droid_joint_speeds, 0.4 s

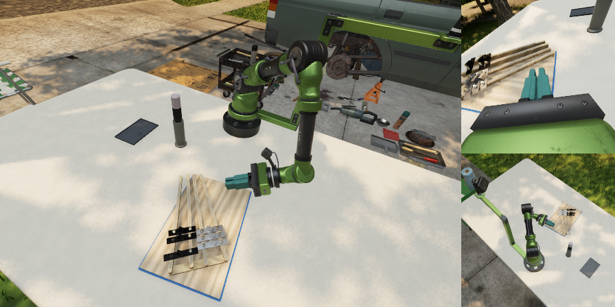R joints -53 50 -4 108 -86 93 -48, 347 122 43, 41 -84 -35, -90 -43 -3, 6. Camera 721 275 562, -66 -29 -69, -47 88 8

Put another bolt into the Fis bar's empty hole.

[0.12, -0.23, 0.01, 0.06, 0.10, -0.17, 0.71, 1.00]
